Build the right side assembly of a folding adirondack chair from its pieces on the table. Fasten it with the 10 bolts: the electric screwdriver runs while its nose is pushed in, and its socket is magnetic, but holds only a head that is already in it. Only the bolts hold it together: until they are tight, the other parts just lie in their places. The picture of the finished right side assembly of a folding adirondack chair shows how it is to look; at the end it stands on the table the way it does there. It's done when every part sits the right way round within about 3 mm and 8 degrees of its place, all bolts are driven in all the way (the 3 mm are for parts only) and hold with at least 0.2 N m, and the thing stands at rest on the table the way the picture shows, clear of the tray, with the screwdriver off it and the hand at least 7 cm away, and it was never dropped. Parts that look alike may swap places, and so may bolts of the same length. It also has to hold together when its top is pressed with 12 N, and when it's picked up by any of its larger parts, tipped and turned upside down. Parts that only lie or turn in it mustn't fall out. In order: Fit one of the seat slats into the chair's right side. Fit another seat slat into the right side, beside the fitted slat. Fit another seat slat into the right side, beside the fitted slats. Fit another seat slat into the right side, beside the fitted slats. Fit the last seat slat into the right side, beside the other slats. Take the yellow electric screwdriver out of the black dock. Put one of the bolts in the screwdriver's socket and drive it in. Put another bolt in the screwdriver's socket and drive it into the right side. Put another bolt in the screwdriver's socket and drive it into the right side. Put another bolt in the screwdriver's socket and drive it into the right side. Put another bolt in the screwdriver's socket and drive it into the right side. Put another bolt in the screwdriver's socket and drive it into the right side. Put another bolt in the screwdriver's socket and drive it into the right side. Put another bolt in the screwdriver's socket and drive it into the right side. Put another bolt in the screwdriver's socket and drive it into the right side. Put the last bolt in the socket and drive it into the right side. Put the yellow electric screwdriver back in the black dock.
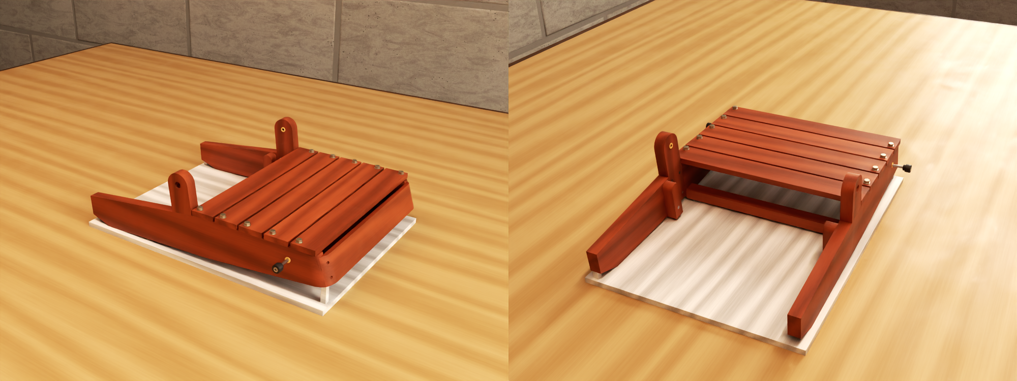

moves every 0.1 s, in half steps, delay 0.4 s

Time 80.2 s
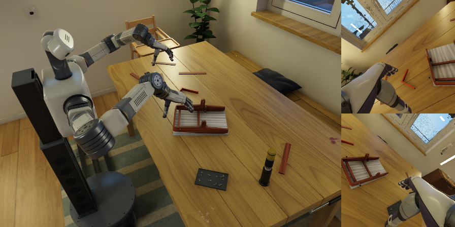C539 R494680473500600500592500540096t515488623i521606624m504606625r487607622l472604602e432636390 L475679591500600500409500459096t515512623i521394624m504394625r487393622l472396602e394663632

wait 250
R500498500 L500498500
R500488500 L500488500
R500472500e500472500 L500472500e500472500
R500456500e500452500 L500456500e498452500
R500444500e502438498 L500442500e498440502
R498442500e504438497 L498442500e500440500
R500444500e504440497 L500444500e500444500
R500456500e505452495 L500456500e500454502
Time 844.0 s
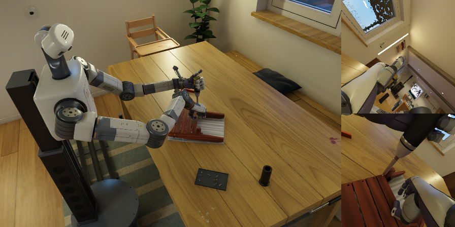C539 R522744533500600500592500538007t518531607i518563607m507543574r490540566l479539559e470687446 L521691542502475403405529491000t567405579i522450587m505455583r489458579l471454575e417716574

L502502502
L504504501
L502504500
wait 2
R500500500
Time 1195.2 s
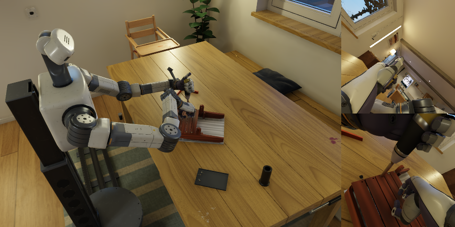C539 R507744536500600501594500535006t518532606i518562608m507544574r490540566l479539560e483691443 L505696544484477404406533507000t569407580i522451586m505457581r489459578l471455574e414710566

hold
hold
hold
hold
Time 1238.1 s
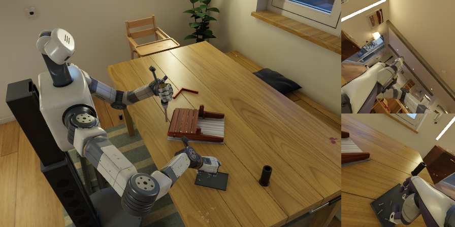C539 R526746440502598518599496514021t517522606i517573608m506543574r490540566l479539559e465667360 L473657476460476412411533531000t569407580i522451586m505457581r489459578l471456574e408720557

R496502499500542502500
R496500499500542502500
R496498501502542502500
R496500501502540502500e523510529
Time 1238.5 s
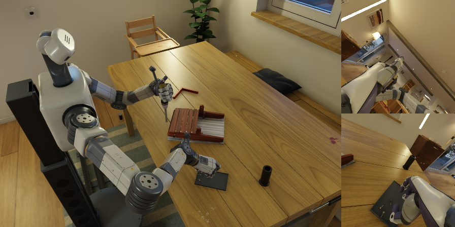C539 R525746440506598519599496486021t517522606i517573608m506543574r490540566l479539559e468669363 L473657476460476412411533531000t569407580i522451586m505457581r489459578l471456574e408720557

R496500501500540500500
R498500500500542500500
R496500501502542502500
R496502499502538502500
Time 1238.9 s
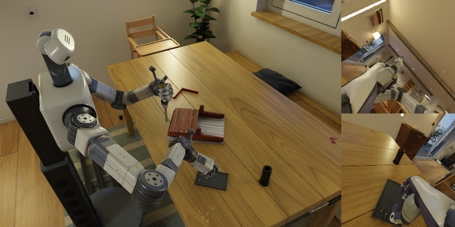C539 R525746440511598517590498458021t517522606i517573608m506543574r490540566l479539559e471673368 L473657476460476412411533531000t569407580i522451586m505457581r489459578l471456574e408720557

R498500498500532502500
R498500500500524500500
R500500500500516500500
R498500500500508500500
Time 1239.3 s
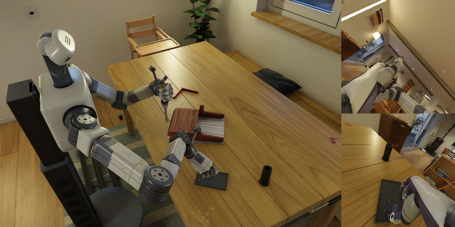C539 R524746440515598515575499434021t517522606i517573608m506543574r490540566l479539559e475675373 L473657476460476412411533531000t569407580i522451586m505457581r489459578l471456574e408721558

hold
R500500500
hold
hold
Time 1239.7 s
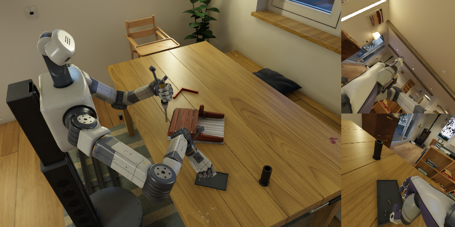C539 R524746440517598513562500421021t517522606i517573608m506543574r490540566l479539559e477677377 L473657476460476412411533531000t569407580i522451586m505457581r489459578l471456574e408721557

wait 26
R500504500t501510500i501490500
R502512500t500502500i500497499
R507526503t500504499i501496498m500500497r500500498l500500498
R509542507t500505498i501496497r500500497
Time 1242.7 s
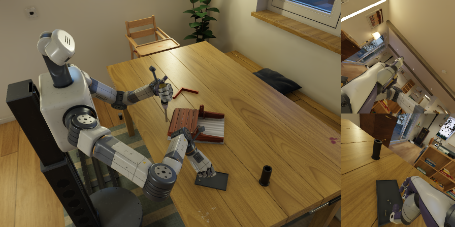C539 R524746440517598513561500421021t517522606i517573608m506543574r490540566l479539559e477678378 L473657476460476412411533531000t569407580i522451586m505457581r489459578l471456574e408721557

R510550509m500500497r500500497l501500497e505516519
R507546507i500496499m500500497r500500497
R505534503t500503499i500497500m500500497r500500497l501501498
R500526500m500500497r500500497l500500498 L498500498
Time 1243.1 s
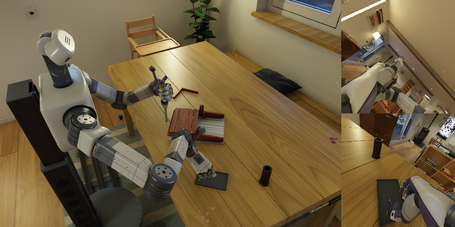C539 R525750440517598513561500421014t517526606i517567607m506544572r490540565l479539558e478679378 L473657476460476412411533531000t569407580i522451586m505457581r489459578l471456574e408721557

R500516498t500503500i500497500m500500497r500500497l500500498
R500512498t501503500i500497500m500500497r500500497l500500498
R500510500t501503500i500496500m500500497r500501497l500501498
R500508500t500497502i499502502m500500508r500501507l500499506
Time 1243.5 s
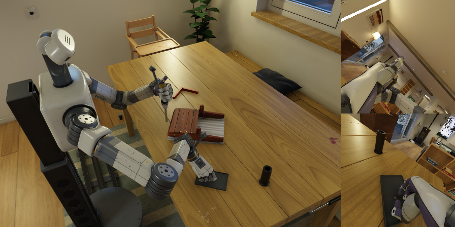C539 R526758441517598513561500421005t517533604i518562605m506544568r490540561l479540555e478682382 L473657476460476412411533531000t569407580i522451586m505457581r489459578l471456574e408721557

Rr499502506
R500502500i499504502r500500507
R498504500r500500502
Rt500497501
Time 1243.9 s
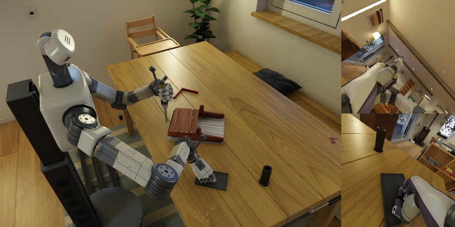C539 R526761441517598513561500421000t518536604i519558605m506543565r490540558l479540553e478683382 L473657475460476412411533531000t569407580i522451586m505457581r489459578l471456574e408721557

Rt500497502
hold
Rt500497502i500501501
hold
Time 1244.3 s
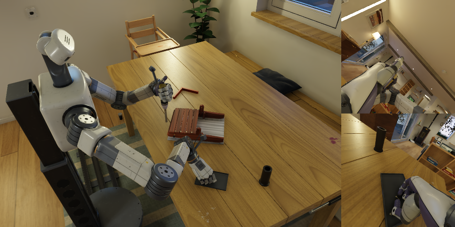C539 R526761441517598513561500421005t518533605i518562607m506543574r490540566l479539560e478684382 L473657475460476412411533531000t569407580i522451586m505457581r489459578l471456574e408721557

Rt500499502i500499501
Rt500500501i500499500
Rt500503499i500497499m500500498r500500499l500500498
Rt500506497i501494497m500500497r500500497l501500497
Rm500500497
Rt500504499i501496499m500500497r500500497l501501497
Rt500502500i500498500m500500497r500500497
R500500500t500502500i500498500m500500497l500500498
Rt500502500i500498500m500500497r500500497l500500498
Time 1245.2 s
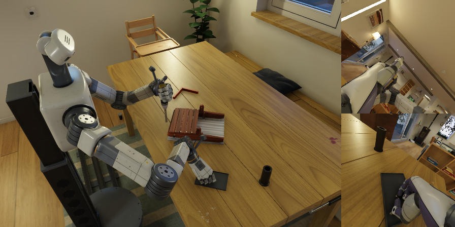C539 R526761441517598513561500421000t518536604i519558606m507543572r490540564l479539557e478684382 L473657476460476412411533531000t569407580i522451586m505457581r489459578l471456574e408721557

Rt500502500i500497500m500500497l500500498
Rt500503500m500500497r500501497l500501498
Ri500497500m500500497l500501498
Rt500504499m500501498
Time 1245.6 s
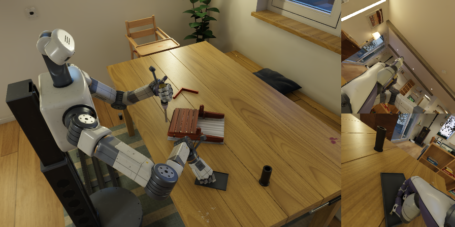C539 R526762441517598513561500421000t518540603i519555605m507543568r490540561l479539555e478684383 L473657475460476412411533531000t569407580i522451586m505457581r489459578l471456574e408721557

Ri501496499m500501498r499501498l500501499
Ri501496498m500501499
Rl500501499
Rr500502499
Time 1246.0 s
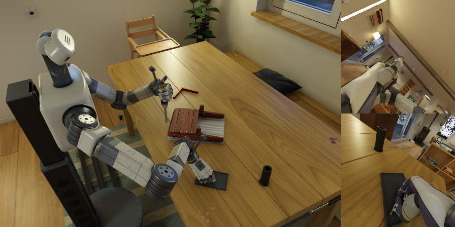C539 R526761441517598513561500421000t518540604i519554606m507544564r490541558l479540552e478684383 L473657475460476412411533531000t569407580i522451586m505457581r489459578l471456574e408721557

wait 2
R500500500
R500496500
R500490502
R500480500
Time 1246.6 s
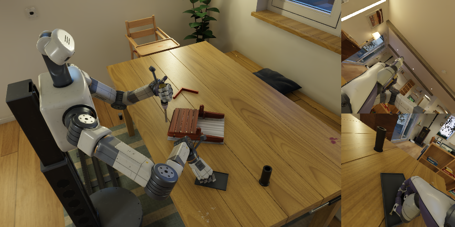C539 R526761441517598513561500421000t518541605i519554606m507545563r490543556l478542551e478684382 L473657475460476412411533531000t569407580i522451586m505457581r489459578l471456574e408721557

R498472500t501504498
R498466500
R500464500
R500470500
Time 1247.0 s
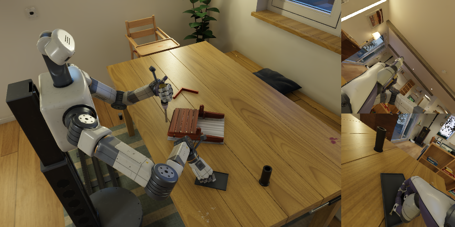C539 R526761441517598513561500421000t518541605i519554607m507545563r490543556l478542551e478683382 L473657475460476412411533531000t569407580i522451586m505457581r489459578l471456574e408721557

R502480500
R500490500e502488500
R500496500
hold
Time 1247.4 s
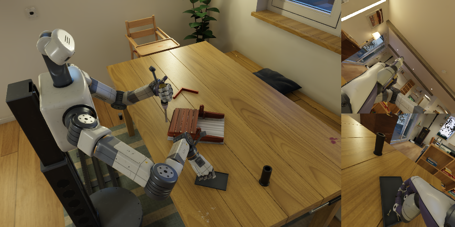C539 R526754441517598513561500421000t518541605i519554607m507545563r490543556l478542551e478681381 L473657475460476412411533531000t569407580i522451586m505457581r489459578l471456574e408721557

hold
hold
hold
hold
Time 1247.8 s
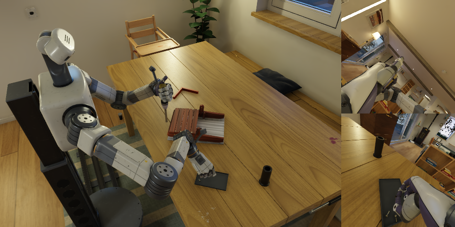C539 R526752441517598513561500421000t518541605i519554607m507545563r490543556l478542551e478679380 L473657475460476412411533531000t569407580i522451586m505457581r489459578l471456574e408720557

hold
hold
hold
hold
R500500500
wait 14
Rt501504499
hold
Ri501495498
hold
R498498500500498500500t501506497i501493496r500500501
R496496503502496502500t501511493i501489492l500500501
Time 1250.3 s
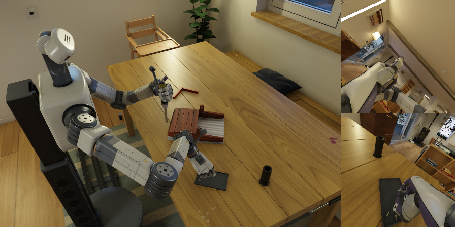C539 R526752441517598513561500421000t518541605i519554607m507545563r490543556l478542551e478679381 L473657475460476412411533531000t569407580i522451586m505457581r489459578l471456574e407720557

R491492506504492501500i502489492
R484486513506484501500t502513493i502488492
R478480516510478500500r500500499
R471474521514472502500l500500499
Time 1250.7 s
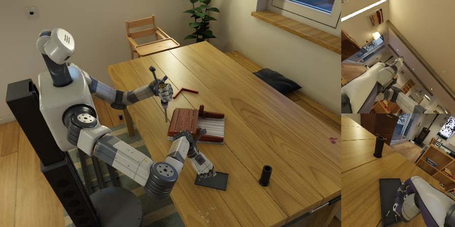C539 R526752441517598513561500421000t518541606i520553607m507545563r490543556l478542551e478679380 L473657475460476412411533531000t569407580i522451586m505457581r489459578l471456574e407720557

R468470524515468504500
R466468528515464504500t502512492
R468468528517464503500
R468468528517464503500
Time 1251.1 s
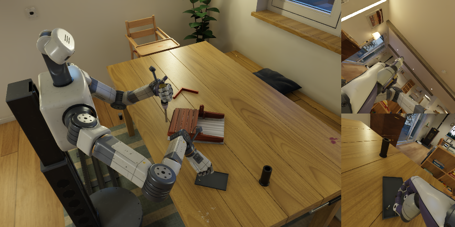C539 R523749444514597520570504429000t518541606i519554608m507545563r490543556l478542551e477678377 L473657476460476412411533531000t569407580i522451586m505457581r489459578l471456574e407720557

R468468528517464503500
R467468530517464503500
R465468530517464505500
R467468530517464505500
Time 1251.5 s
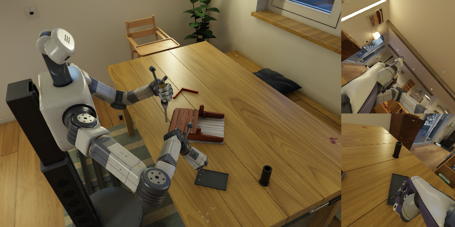C539 R516742450506594533585513449000t518541606i519554608m507545563r490543556l478542551e473674370 L473657476460476412411533531000t569407580i522451586m505457581r489459578l471456574e407720557

R469468530519464503500
R467468530519464503500
R465468530517464503500
R467468530517464503500
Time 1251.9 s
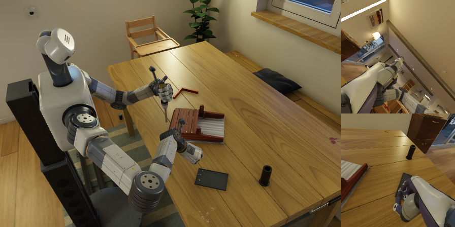C539 R509736456494590543594520473000t518541606i519554608m507545563r490543556l478542551e469670364 L473657475460476412411533531000t569407580i522451586m505457581r489459578l471456574e407720557

R467468532517464503500
R469466530517464503500
R469466530517464505500
R469466530517464505500e502486500
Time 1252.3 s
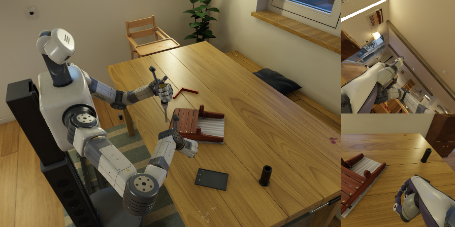C539 R501729463480585550597523499000t518541606i519554608m507545563r490543556l478542551e465667360 L473657475460476412411533531000t569407580i522451586m505457581r489459578l471456574e407720557

R467468532517464503500
R467468532517464503500
R469470532515466504500
R474472527515470504500
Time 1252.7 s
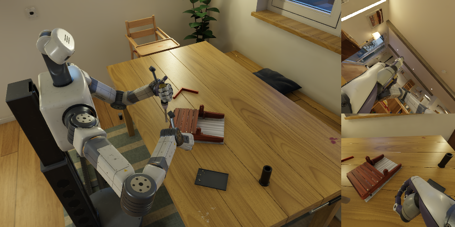C539 R494722469465578552593524526000t518541606i519554608m507545563r490543556l478542551e464665358 L473657475460476412411533531000t569407580i522451586m505457581r489459578l471456574e407720557

R477478522512476502500
R484486513508482501500
R489492508504488501500
hold
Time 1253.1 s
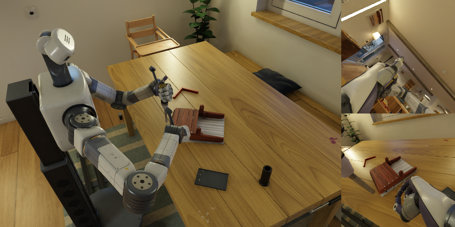C539 R488716475451572550584522550000t518541606i519554608m507545563r490543556l478542551e465664360 L473657475460476412411533531000t569407580i522451586m505457581r489459578l471456574e408720557

hold
hold
hold
hold
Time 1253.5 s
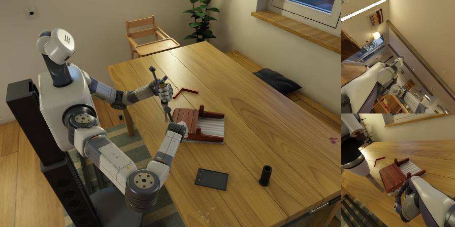C539 R485713478445568548577520560000t518541606i519554608m507545563r490543556l478542551e467664361 L473657475460476412411533531000t569407580i522451586m505457581r489459578l471456574e408720557

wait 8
Ri503487491
hold
hold
R498500500500500502500
R498500500501498506500
R500502502502496512500
R501504504503492520500
R501504508505490528500
R502504510506488534500
R500506510506486535500
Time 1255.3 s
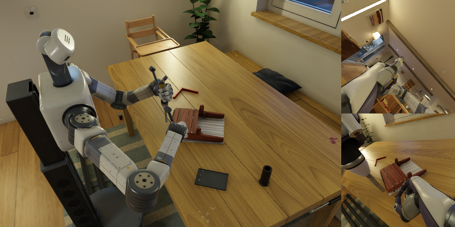C539 R484713478444567548577521560000t518541606i519553608m507545563r490543556l478542551e467665361 L473657475460476412411533531000t569407580i522451586m505457581r489459578l471456574e408720557

R500504510506486537500t501512492
R499506508506486537500
R500506510506488537500e522524533
R500506510506488537500
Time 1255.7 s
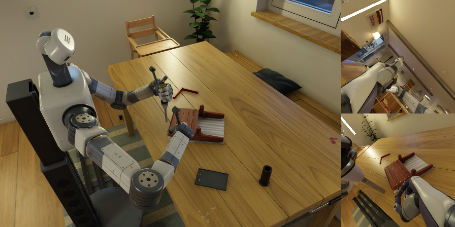C539 R484714479430555546568532566000t518541606i519553608m507545563r490543556l478542551e470668365 L473657475460476412411533531000t569407580i522451586m505457581r489459578l471456574e408720557

R498504511506486535500
R498504511506486537500
R498504511506486537500
R498506511506486537500
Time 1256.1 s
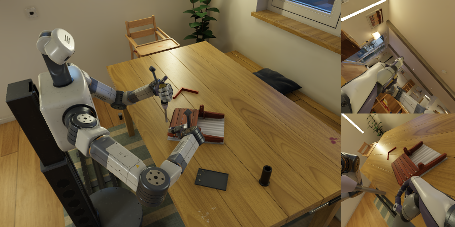C539 R483714480415533540552545573000t518541606i519553608m507545563r490543556l478542551e474673371 L473657475460476412411533531000t569407580i522451586m505457581r489459578l471456574e408721557

R495506509506486537500e505546544
R496506511506486537500e499554543
R494506511506486537500e495558543
R491504510506488534500e495554539
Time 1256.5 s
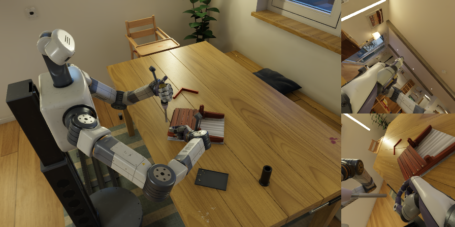C539 R483714482406508533532552579000t518541606i519553608m507545563r490543556l478542551e477679379 L473657475460476412411533531000t569407580i522451586m505457581r489459578l471456574e408721557

R488500510505490530500e489548532
R483494509504492522500
R479490508503494516500e490526512
R485490505502496510500
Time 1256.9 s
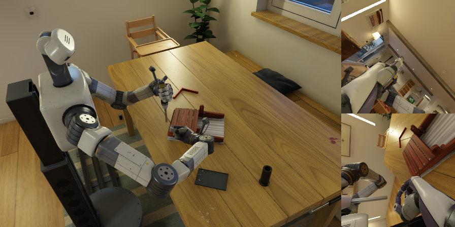C539 R482714484404482523510554583000t518541606i519553608m507545563r490543556l478542551e478689387 L473657475460476412411533531000t569407580i522451586m505457581r489459578l471456574e408721557

R490494502e490518502
R496496501
Re492514499
hold
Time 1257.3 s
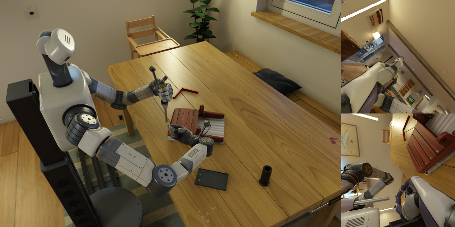C539 R479712485407466517497553585000t518541606i519553607m507545563r490543556l478542551e476697392 L473657475460476412411533531000t569407580i522451586m505457581r489459578l471456574e408720557

hold
R500500500
hold
hold
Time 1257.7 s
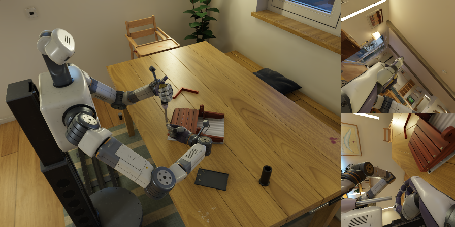C539 R478711486408464516495552585000t518541606i519553607m507545563r490543556l478542551e475699392 L473657475460476412411533531000t569407580i522451586m505457581r489459578l471456574e408721557

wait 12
R500498500
R500494500502500500500
R500490500e494508501
R500490500
R498492500e492510501
R498494500
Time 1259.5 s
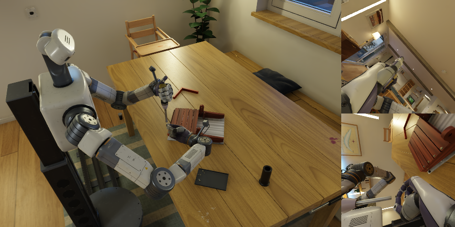C539 R478711486408464516495552585000t518541606i519553607m507545563r490543556l478542551e474700392 L473657475460476412411533531000t569407580i522451586m505457581r489459578l471456574e408721557

R500494500
R500494500
hold
hold
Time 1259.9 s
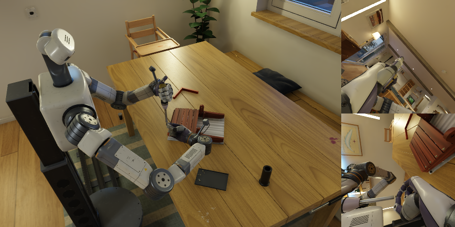C539 R478710486408464516495551586000t518541606i519553607m507545563r490543556l478542551e473701392 L473657475460476412411533531000t569407580i522451586m505457581r489459578l471456574e408720557

hold
hold
hold
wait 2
R500498500
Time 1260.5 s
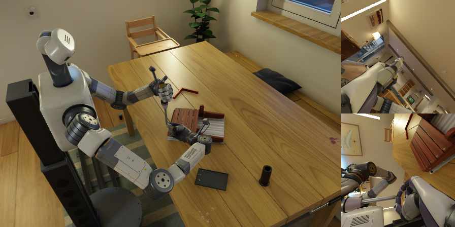C539 R478709486408464516495551586000t518541606i519553607m507545563r490543556l478542551e473701392 L473657475460476412411533531000t569407580i522451586m505457581r489459578l471456574e408720557

hold
R500496500
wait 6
R498500500510500496500
R498500500521500492500
R500502502529500491500e485534521
R500502502531500489500
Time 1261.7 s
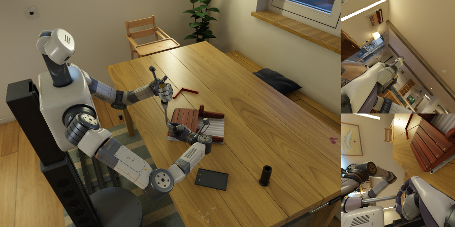C539 R478708486408464516495551586000t518541606i519553607m507545563r490543556l478542551e473701392 L473657475460476411411533531000t569407580i522451586m505457581r489459578l471456574e408720557

R500502502533500488500
R500500500531500489500
R500500500531500491500
R500498500531500491500
